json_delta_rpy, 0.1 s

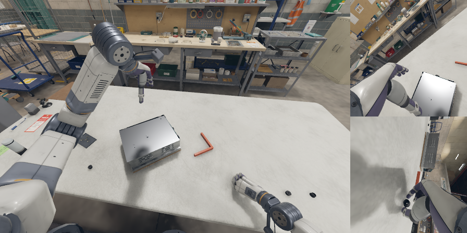R 428 -278 774, 77 -14 -62, 17 99 0, 16, tips 15 25 124, 16 68 126, 7 44 74, -10 40 66, -21 39 59. L 549 194 1180, 0 0 -100, -100 0 0, 96, tips 15 12 123, 21 -106 124, 4 -106 125, -13 -107 122, -28 -104 102. Base. Camera 131 12 1465, 71 11 -70, 15 -99 0

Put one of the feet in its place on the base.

{"right": {"grip": 0.10, "thumb": {"thumb_x": 0.5, "thumb_y": 2.1, "thumb_z": 0.5}, "index": {"index_x": 0.0, "index_y": -2.9, "index_z": 0.0}}}
